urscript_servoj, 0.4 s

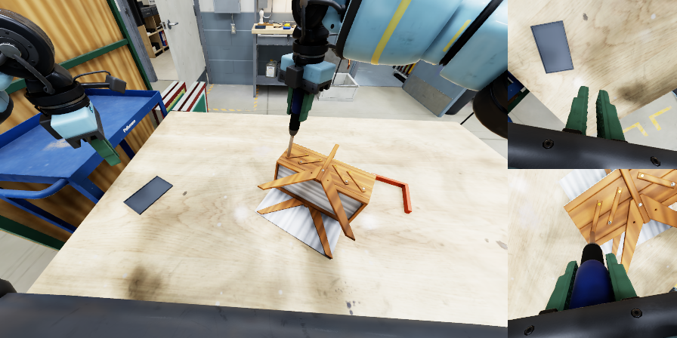R joints 137 12 -99 60 -71 95 98, 604 -86 318, 1 -1 -100, -77 -64 0, 34. L joints 125 64 -79 111 -80 105 -2, 451 337 283, 0 0 -100, -77 -64 0, 12. Torso joints 403. Base. Head 3 48. Camera 193 4 546, 67 4 -74, 5 -100 0
servoj([2.3961, 0.2030, -1.7306, 1.0474, -1.2414, 1.6667, 1.7101]) # right
rq_move(176) # right
servoj([2.1828, 1.1202, -1.3836, 1.9365, -1.3941, 1.8388, -0.0272]) # left
rq_move(228) # left
set_torso([0.403])
set_base([0.000, 0.000, 0.0000])
set_head([0.0547, 0.8349])

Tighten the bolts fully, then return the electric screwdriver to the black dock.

servoj([2.3886, 0.2024, -1.7329, 1.0452, -1.2392, 1.6664, 1.7078]) # right
rq_move(199) # right
servoj([2.1828, 1.1191, -1.3837, 1.9347, -1.3942, 1.8392, -0.0278]) # left
